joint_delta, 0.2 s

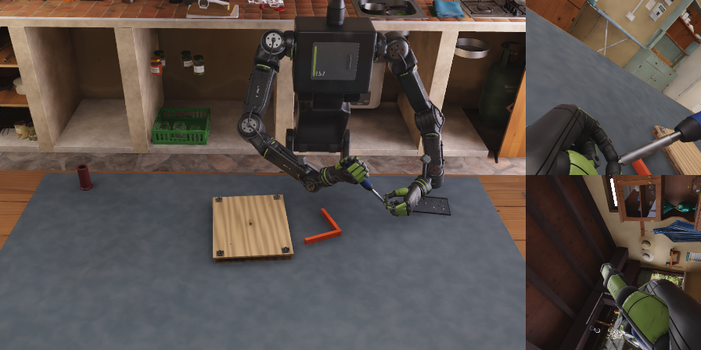R joints 43 17 -80 71 48 57 114, 484 69 290, -19 71 68, 98 15 12, 0, tips 65 95 80, 22 46 73, 5 45 74, -12 42 73, -29 45 71. L joints 6 32 -17 81 115 -42 -9, 476 153 84, -1 -97 -25, -100 0 5, 0, tips 18 -40 106, 19 -53 108, 7 -44 70, -10 -40 62, -21 -39 57. Torso joints 468. Base. Camera 1916 -252 1201, -82 0 -57, 0 100 1

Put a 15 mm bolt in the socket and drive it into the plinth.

R500501501502501499499500t499500499i500500496m500500495r500500497l500500499 L471489521525497534476500t501498499i500501499m500500500r500500500l500500501 B500500500
